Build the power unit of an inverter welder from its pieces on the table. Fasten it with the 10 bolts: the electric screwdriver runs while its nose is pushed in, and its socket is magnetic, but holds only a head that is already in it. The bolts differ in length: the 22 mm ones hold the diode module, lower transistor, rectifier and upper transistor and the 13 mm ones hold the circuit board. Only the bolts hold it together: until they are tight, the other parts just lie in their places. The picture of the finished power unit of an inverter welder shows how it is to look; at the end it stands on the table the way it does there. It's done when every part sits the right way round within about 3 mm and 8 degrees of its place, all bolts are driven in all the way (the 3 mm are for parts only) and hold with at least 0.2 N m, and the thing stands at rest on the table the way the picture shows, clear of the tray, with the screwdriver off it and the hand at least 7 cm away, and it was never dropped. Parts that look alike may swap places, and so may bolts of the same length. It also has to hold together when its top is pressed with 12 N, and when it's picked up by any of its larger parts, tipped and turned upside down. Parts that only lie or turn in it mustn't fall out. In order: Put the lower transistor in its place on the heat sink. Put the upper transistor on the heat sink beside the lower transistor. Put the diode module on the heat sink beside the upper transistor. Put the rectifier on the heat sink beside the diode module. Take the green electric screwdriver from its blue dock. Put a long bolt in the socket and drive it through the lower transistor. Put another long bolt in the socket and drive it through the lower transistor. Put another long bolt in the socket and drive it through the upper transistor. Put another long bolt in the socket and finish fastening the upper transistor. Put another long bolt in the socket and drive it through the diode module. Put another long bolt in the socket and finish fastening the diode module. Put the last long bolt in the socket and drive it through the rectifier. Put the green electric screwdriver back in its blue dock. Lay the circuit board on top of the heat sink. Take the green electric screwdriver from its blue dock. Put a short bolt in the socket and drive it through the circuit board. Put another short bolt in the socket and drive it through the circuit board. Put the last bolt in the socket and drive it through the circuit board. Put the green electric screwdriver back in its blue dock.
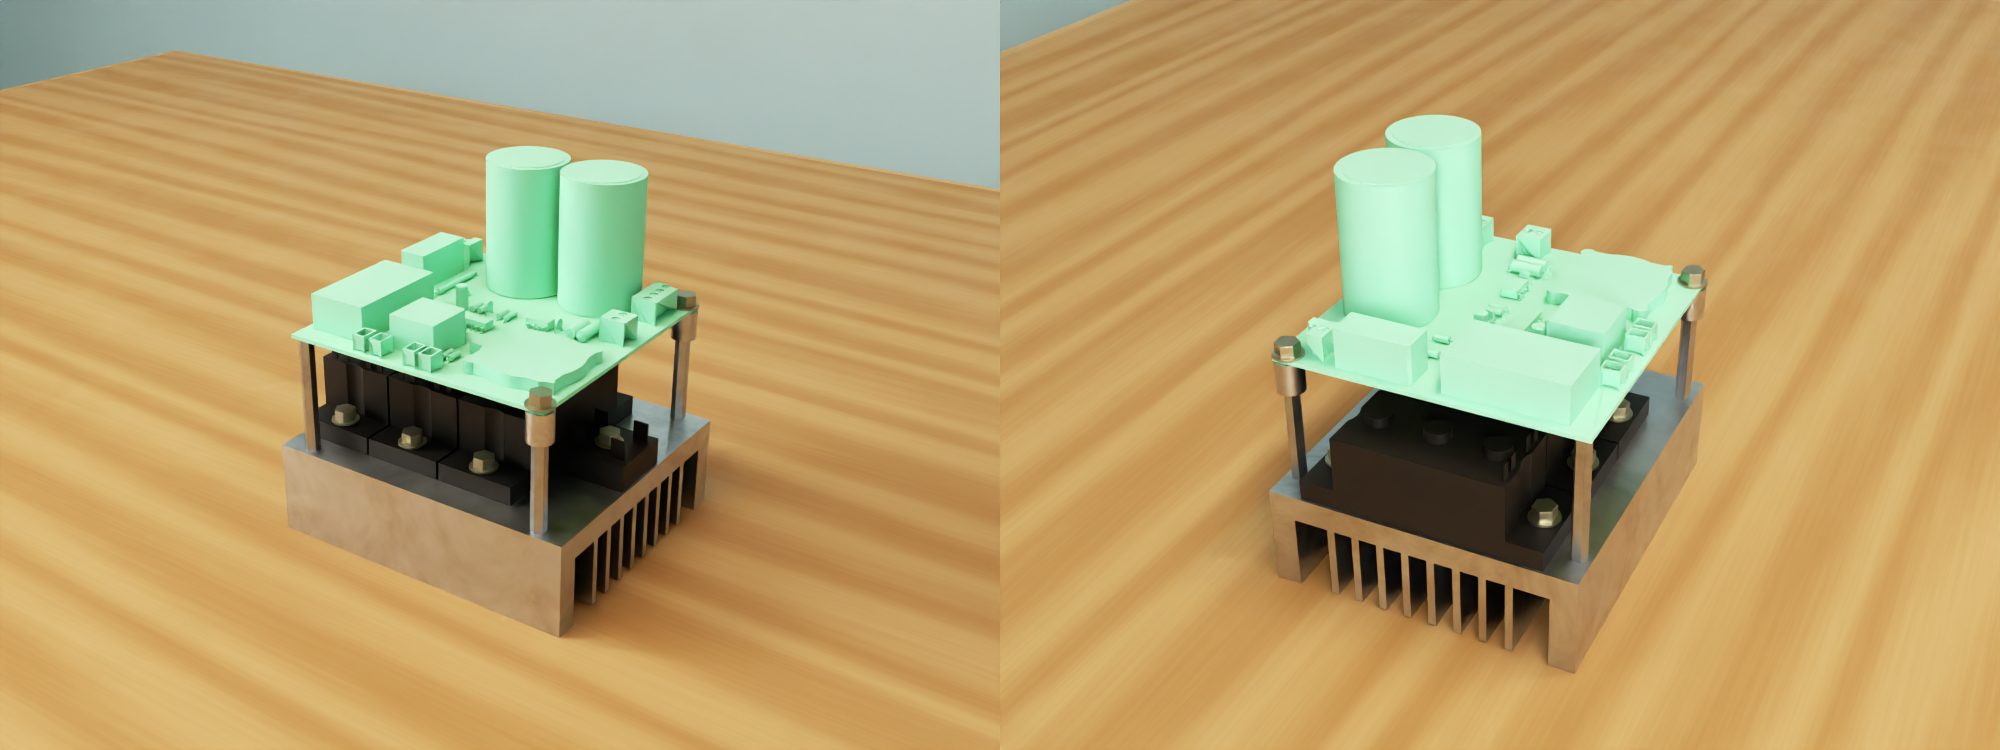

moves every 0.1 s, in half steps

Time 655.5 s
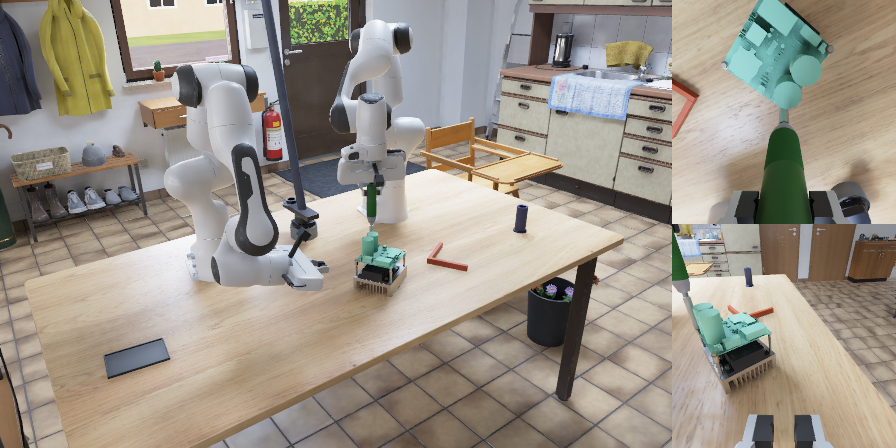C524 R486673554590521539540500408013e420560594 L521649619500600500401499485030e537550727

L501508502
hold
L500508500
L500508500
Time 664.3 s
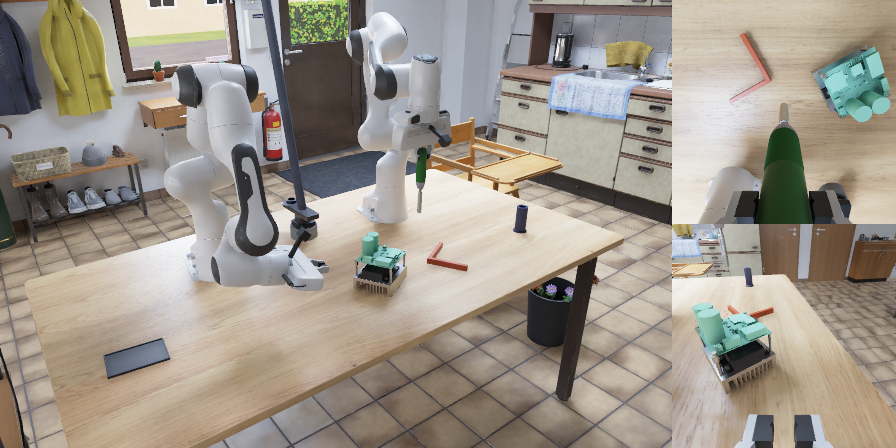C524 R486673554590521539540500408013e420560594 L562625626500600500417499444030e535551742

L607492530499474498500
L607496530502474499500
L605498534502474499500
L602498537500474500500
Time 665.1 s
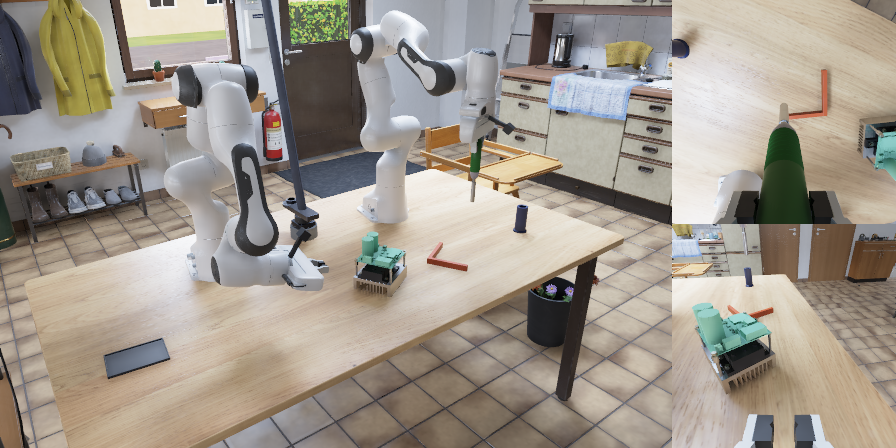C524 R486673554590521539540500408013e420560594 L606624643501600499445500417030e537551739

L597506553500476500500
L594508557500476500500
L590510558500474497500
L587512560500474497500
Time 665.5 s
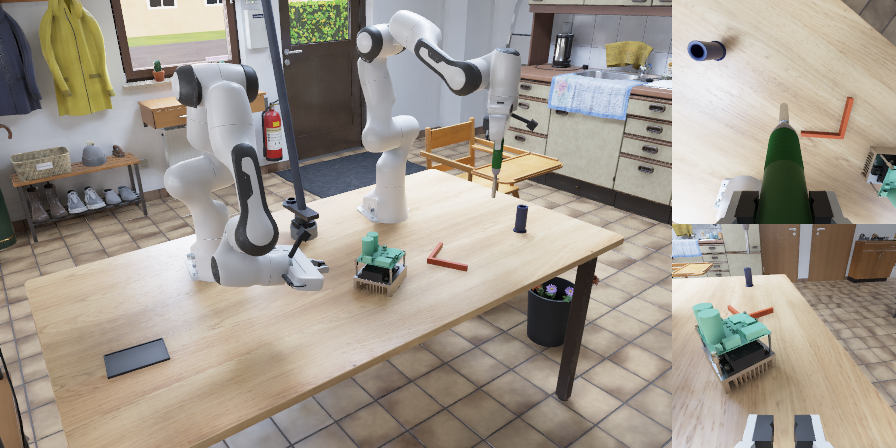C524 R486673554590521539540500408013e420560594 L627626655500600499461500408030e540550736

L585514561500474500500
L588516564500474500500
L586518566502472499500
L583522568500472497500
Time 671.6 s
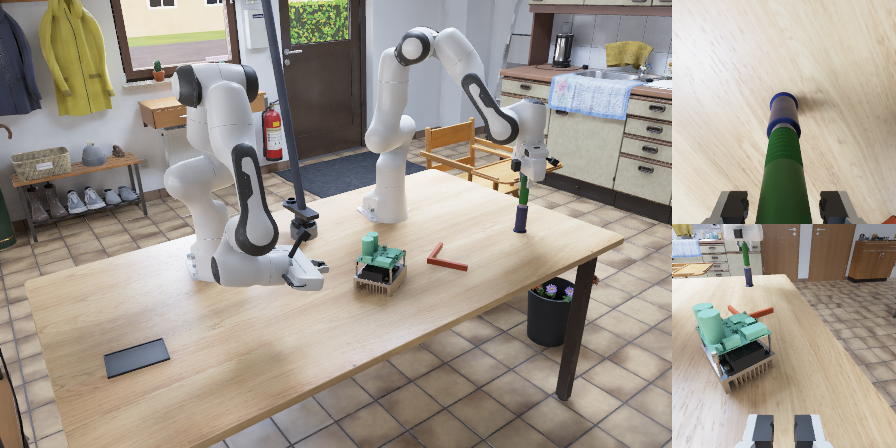C524 R486673554590521539540500408013e420560594 L661670684502600500506500400044e568552717

hold
hold
hold
L500500500500500500508
hold
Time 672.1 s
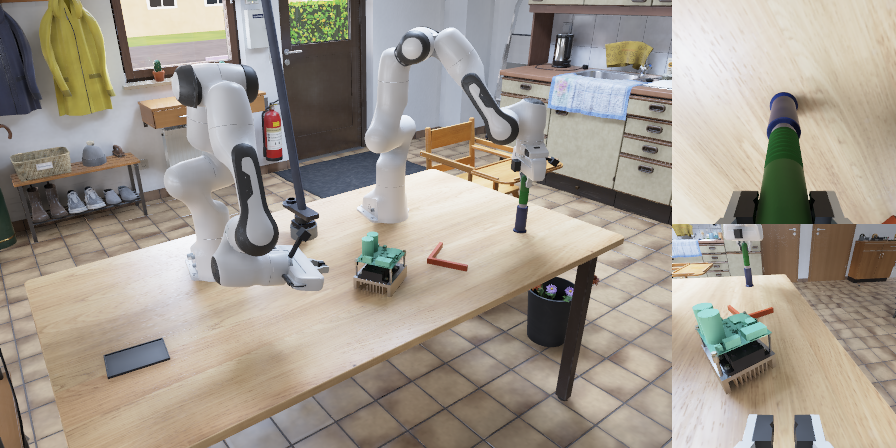C524 R486673554590521539540500408013e420560594 L661670684502600500506500400031e568552717

hold
hold
hold
L500494500
L500484500
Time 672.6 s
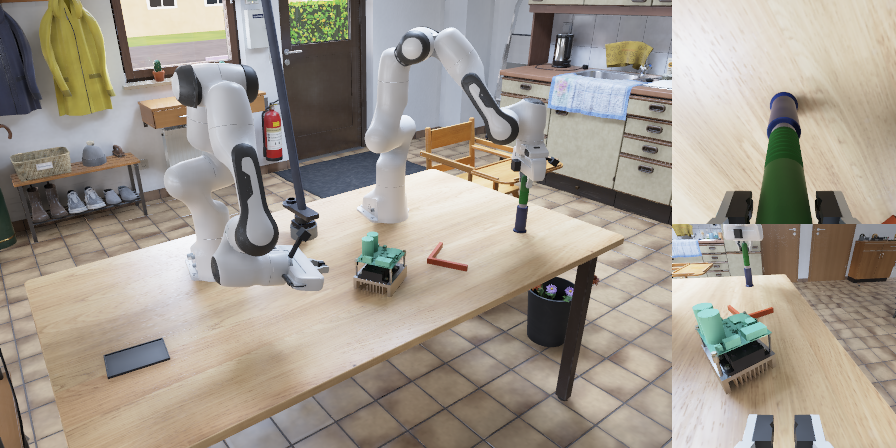C524 R486673554590521539540500408013e420560594 L661669684502600500506500400039e568552718

L500468500
L501458502
L501450502
L498450501
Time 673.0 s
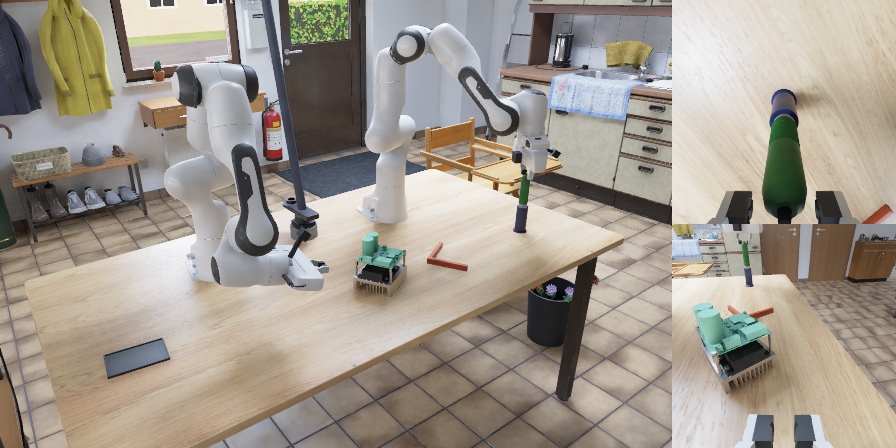C524 R486673554590521539540500408013e420560594 L661662684502600500506500400039e564551721

L499460498
L499474498
L500488500
L500494500
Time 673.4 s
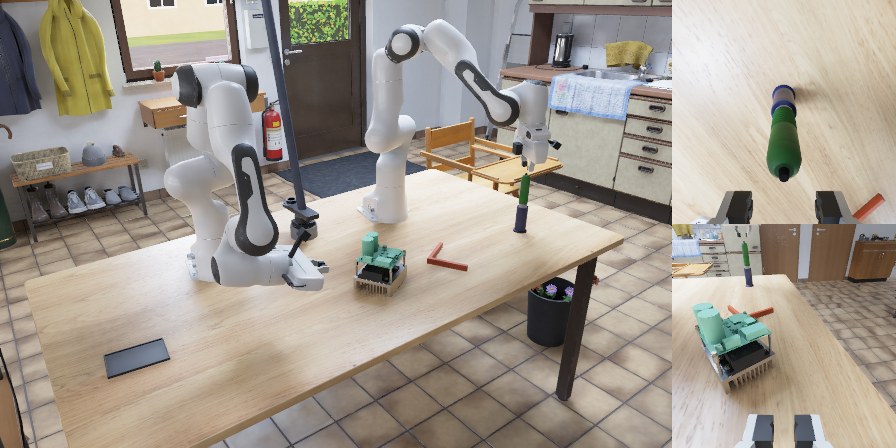C524 R486673554590521539540500408013e420560594 L661654684502600500506500400039e560550723

hold
hold
hold
hold
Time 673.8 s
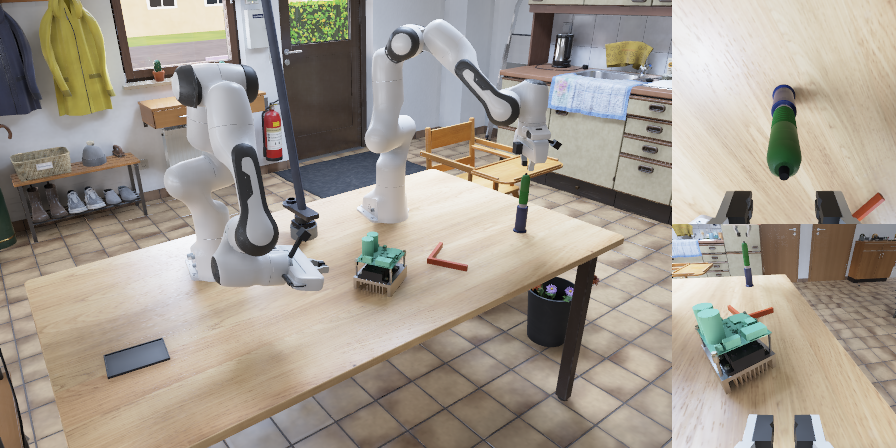C524 R486673554590521539540500408013e420560594 L660654684502600500506500400039e560550723

hold
hold
hold
hold
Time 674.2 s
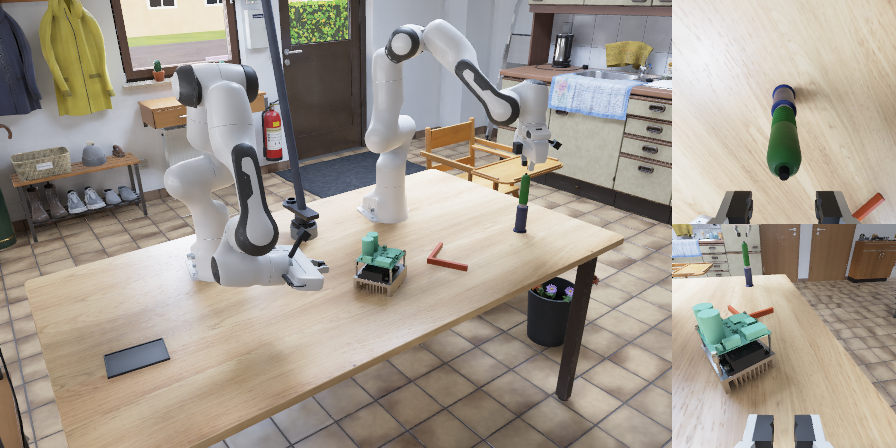C524 R486673554590521539540500408013e420560594 L660654684502600500506500400039e560550723

done
